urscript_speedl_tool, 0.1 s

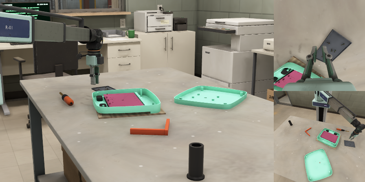R -216 416 1957, -1 100 0, 46 1 89, 17. Base. Camera 473, 0 23 97, 100 1 0

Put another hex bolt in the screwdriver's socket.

speedl(in_tool([0.012, 0.098, -0.004, 0.03, 0.00, 1.08]), a=5)
rq_move(218)
set_base([0.000, 0.000, 0.00])
